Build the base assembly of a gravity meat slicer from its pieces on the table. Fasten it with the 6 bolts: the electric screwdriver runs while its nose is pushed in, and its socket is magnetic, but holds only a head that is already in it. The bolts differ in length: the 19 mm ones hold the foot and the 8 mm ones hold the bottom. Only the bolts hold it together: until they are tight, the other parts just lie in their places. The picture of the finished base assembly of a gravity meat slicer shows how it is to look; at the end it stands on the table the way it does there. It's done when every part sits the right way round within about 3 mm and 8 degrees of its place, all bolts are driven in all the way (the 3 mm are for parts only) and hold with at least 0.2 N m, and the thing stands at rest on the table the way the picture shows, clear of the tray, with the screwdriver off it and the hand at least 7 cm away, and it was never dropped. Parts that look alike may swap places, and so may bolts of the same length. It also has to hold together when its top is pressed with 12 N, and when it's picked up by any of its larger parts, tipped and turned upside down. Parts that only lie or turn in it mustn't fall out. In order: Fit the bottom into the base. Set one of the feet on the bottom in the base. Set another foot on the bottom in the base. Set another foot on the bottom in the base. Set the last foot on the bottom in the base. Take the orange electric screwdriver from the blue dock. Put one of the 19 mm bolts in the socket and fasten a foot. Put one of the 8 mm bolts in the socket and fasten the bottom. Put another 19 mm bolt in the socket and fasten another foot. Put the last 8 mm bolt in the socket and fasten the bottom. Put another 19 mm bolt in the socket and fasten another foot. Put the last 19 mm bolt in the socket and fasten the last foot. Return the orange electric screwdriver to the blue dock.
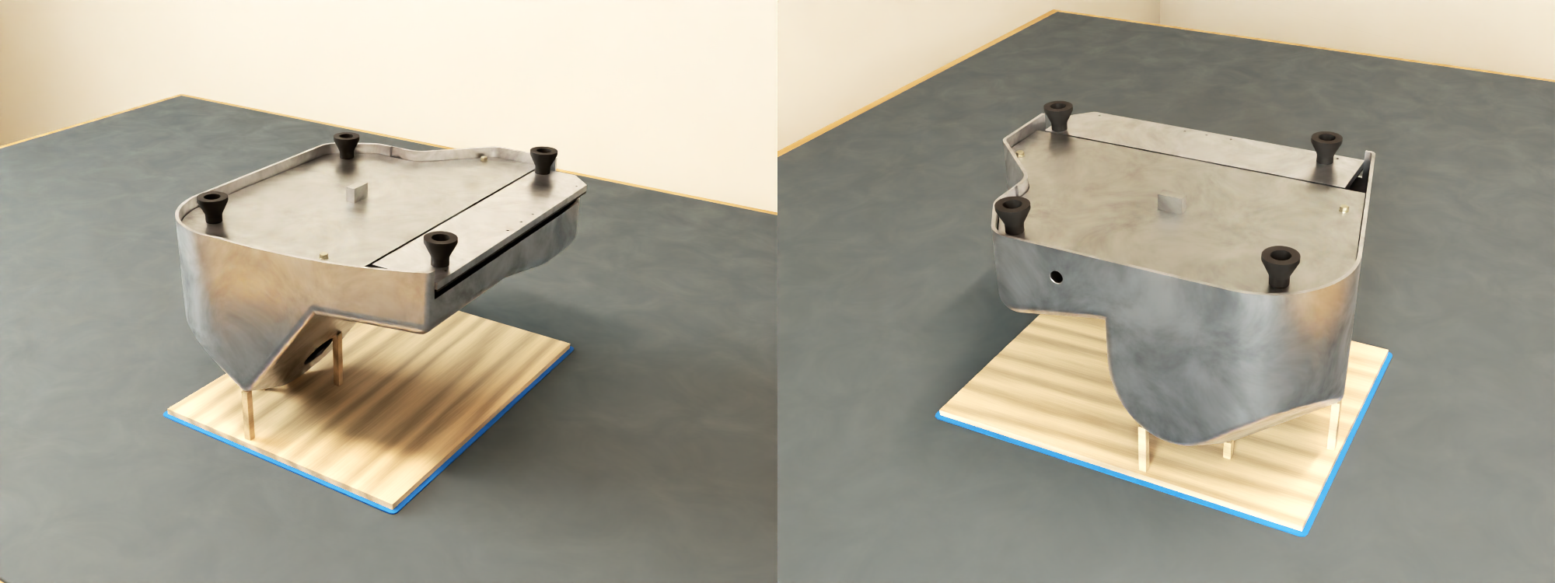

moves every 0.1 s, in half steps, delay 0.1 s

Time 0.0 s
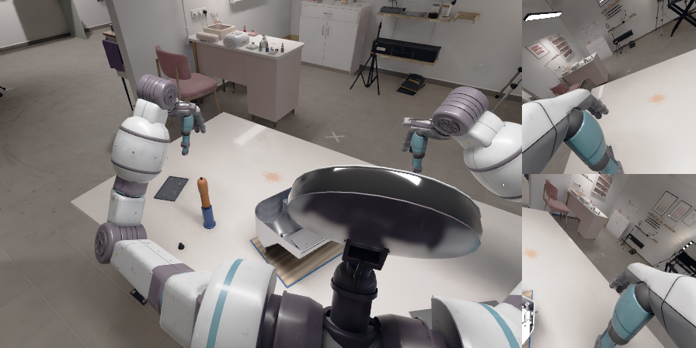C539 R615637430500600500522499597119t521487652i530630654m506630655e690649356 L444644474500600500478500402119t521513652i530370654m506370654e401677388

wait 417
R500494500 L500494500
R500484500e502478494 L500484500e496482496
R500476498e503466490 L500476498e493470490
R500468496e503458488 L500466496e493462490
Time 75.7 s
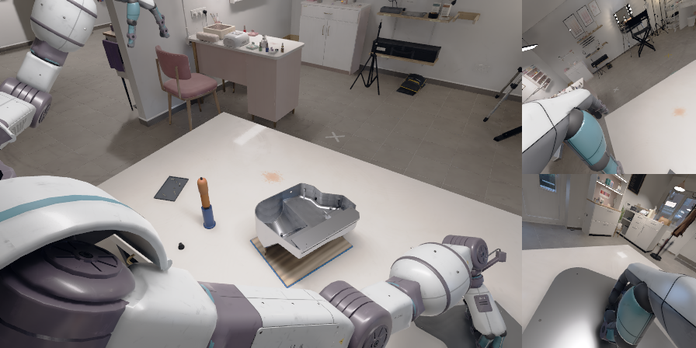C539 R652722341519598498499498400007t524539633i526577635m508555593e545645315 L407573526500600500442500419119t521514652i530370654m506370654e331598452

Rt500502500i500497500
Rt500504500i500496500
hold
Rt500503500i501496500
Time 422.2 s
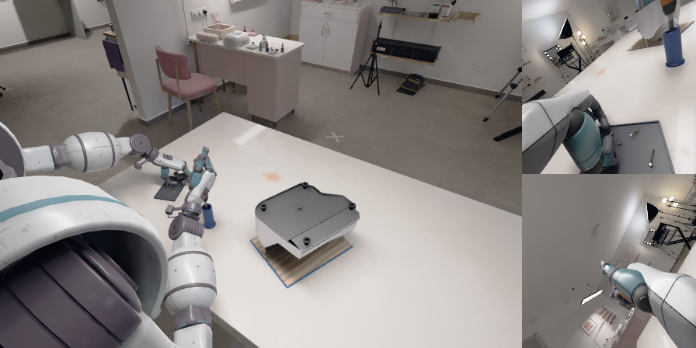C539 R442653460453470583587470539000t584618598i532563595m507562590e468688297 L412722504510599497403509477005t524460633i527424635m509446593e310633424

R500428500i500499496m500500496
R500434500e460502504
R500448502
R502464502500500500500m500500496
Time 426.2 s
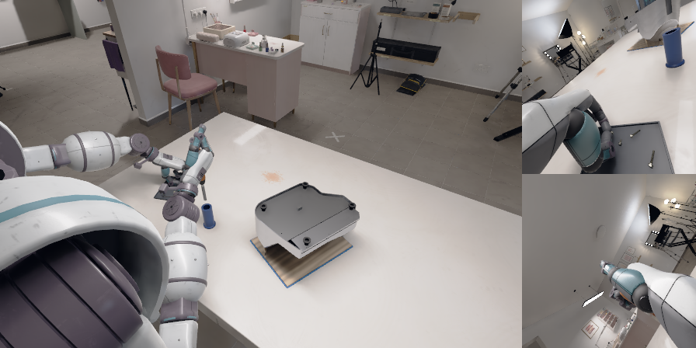C539 R443634460454470583588470538000t584618598i532562595m507561590e457689298 L412721504510599497403509477000t524451633i528435635m509445584e310632424

L500484500
L498488500
L498492500
hold
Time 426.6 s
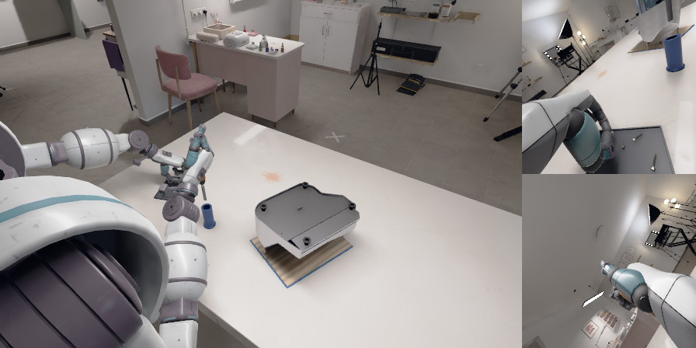C539 R443634460454470583588470538000t584618598i532562595m507561590e457689298 L412717504510599497403509477000t524451633i528435635m509445584e308630425

hold
L500500500
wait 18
Lt502497499
hold
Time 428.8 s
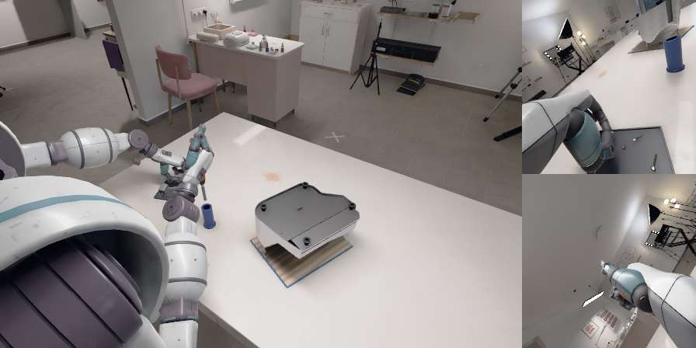C539 R443634460454470583588470538000t584618598i532562595m507561590e457689298 L412717504510599497403509477000t524451633i528435635m509445584e308630425

hold
hold
hold
hold
hold
hold
hold
hold
hold
hold
hold
hold
hold
Lt501498499
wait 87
R500496498 L500498498
R500490492500498498500 L500494498
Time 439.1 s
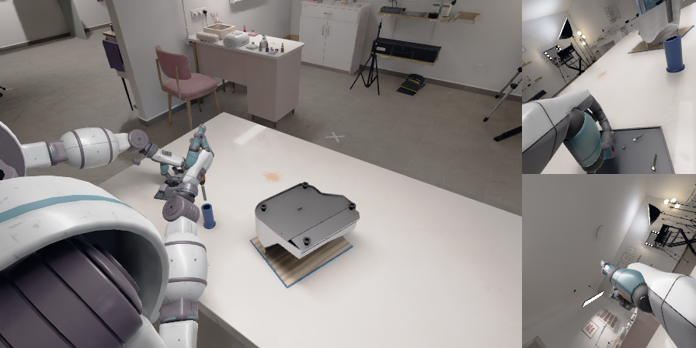C539 R443634460454470583588470538000t584618598i532562595m507561590e457689298 L412717504510599497403509477000t525451633i528435635m509445584e308630425

R501482484504496498500 L502488496498500500500
R503470476508494500500 L507480490494500500500
R504460468510492499500m500500496 L517472483492500500500
R503448458514490499500 L522462475488500501500
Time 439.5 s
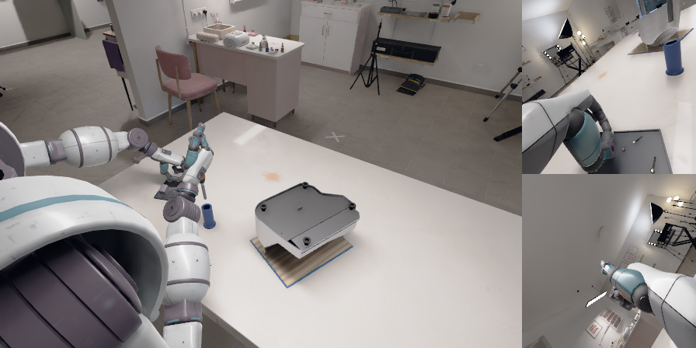C539 R443630457451467581586469539000t584618598i532562595m507561590e462689297 L412715503510599495403508477000t525451633i528435635m509445584e307629425

R505436448516488497500 L528454466484500501500
R506428441520486497500i500499496 L533444458482500499500
R506424438522484499500 L539440451478498499500
R508420435522484499500 L543438449474498500500
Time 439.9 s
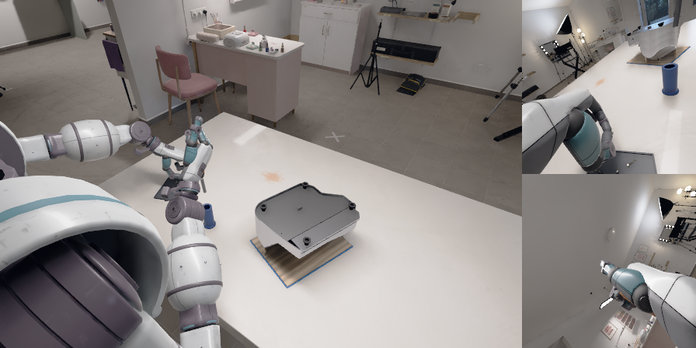C539 R443617446445458572583463542000t584618598i532562595m507561589e477688294 L418705495510598485403506476000t525451633i528435635m509445584e307626427

R508420435524486499500 L547438447472498498500e511488515
R506420438524488499500 L547440447470498498500
R506420438524488497500 L549438449470500498500
R506420436524488497500 L551440449470500496500
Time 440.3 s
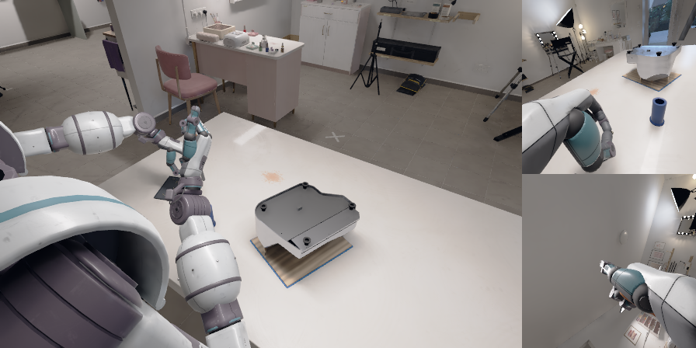C539 R445600431438448559579455543000t584618598i532561595m507560589e495683293 L428691483511593466404502474000t525451633i528435635m509445584e308623430

R506420438524490499500 L553440449470498494500
R505426444520490499500m500500496 L553440447468498494500
R503436450518492497500 L551442447468498494500
R504450460516494497500 L549444447467498492500e523510509
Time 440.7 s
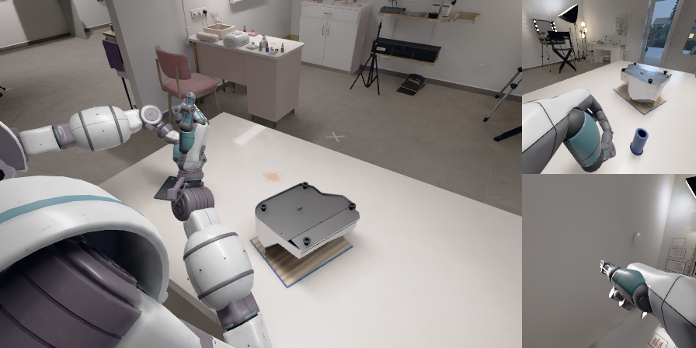C539 R446583417434440545575448541000t584618598i532561595m507560589e507679294 L440678471514583446404499473000t525451633i528435635m509445584e313625432

R502460470512494499500 L549448449467498492500
R501472480508496500500 L545454453467498492500
R499480488506498500500 L537460458472500494500
R500490494 L530468464478500495500
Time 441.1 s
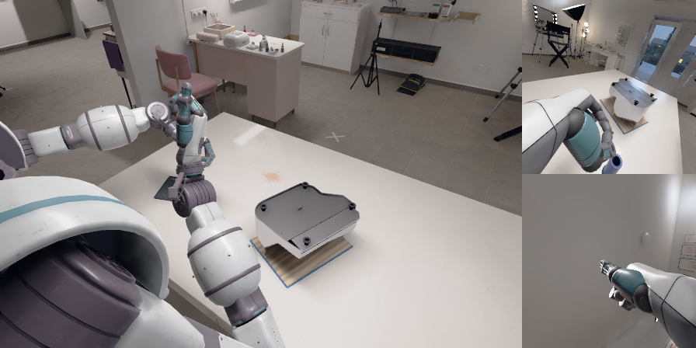C539 R446575410432437538573444539000t584618598i532561594m507560589e512676296 L449667460519570431404497472000t525451633i528435635m509445584e318628433

R498496498502500498500 L524474472482500495500
R500500500502500498500 L517482481486498497500
L511490487492498498500
L506496494496500498500
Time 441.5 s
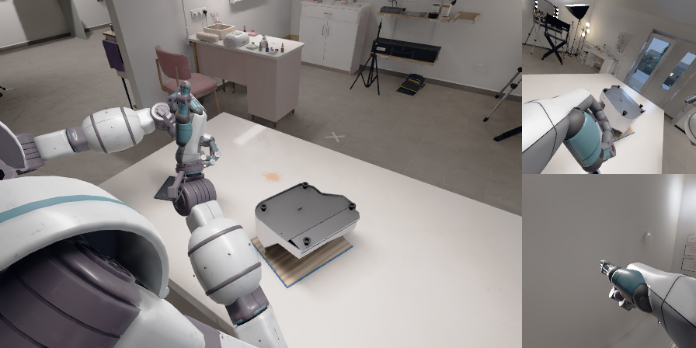C539 R446573409432436536573443538000t584618598i532561594m507560589e513676296 L456660452521556420404496472000t525451633i528435635m509445584e321631433

Lt501497499
hold
hold
hold
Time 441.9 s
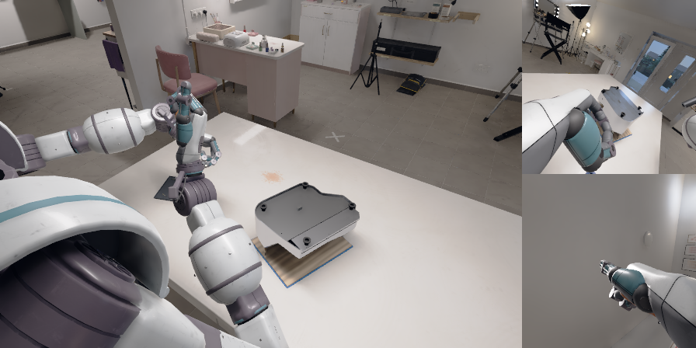C539 R446573409432436536573443538000t584618598i532561594m507560589e513675296 L457659452522554419404496472000t525451633i528435635m509445584e322631433

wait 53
Lt500497499
hold
hold
hold
hold
hold
hold
hold
hold
hold
hold
hold
hold
hold
hold
hold
hold
hold
hold
hold
hold
hold
hold
hold
hold
hold
hold
hold
hold
hold
hold
R498500500 L500498500
R496508504502498498500 L500494496500504502500
